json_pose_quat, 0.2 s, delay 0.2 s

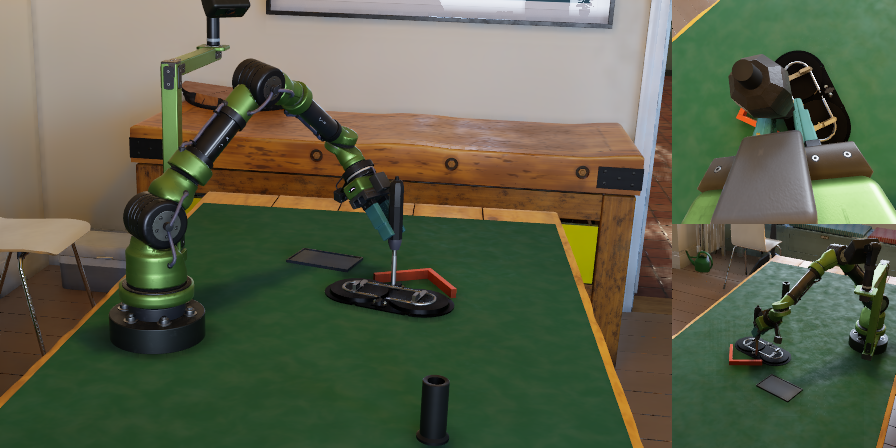R 395 320 886, 54 -36 -76, -53 -85 2, 28. Camera 495 -1532 1449, -11 95 -29, 99 12 3
{"arm": {"position": [0.395, 0.320, 0.886], "rotation": [0.106, 0.901, -0.257, 0.332], "gripper": 0.028}}

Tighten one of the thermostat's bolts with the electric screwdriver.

{"arm": {"position": [0.395, 0.316, 0.894], "rotation": [0.087, 0.903, -0.264, 0.329], "gripper": 0.000}}
